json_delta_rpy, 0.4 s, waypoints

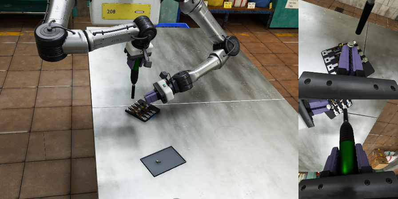R 301 10 249, -26 -10 -96, 34 -94 0, 31. L 311 78 75, 16 -92 -36, -98 -17 0, 4. Base. Camera 1389 -206 867, -79 21 -58, 20 98 9

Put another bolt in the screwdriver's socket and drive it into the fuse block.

{"right": {"position": {"x": 62.5, "y": 6.6, "z": 48.8}, "rotation": {"roll": 0.2, "pitch": -0.4, "yaw": 0.0}, "grip": 0.00}, "left": {"position": {"x": 32.8, "y": -12.7, "z": 8.0}, "rotation": {"roll": 0.5, "pitch": 0.3, "yaw": -4.7}, "grip": 0.00}, "base": {"forward": 0.1, "left": 0.0, "turn_left": 0.0}}
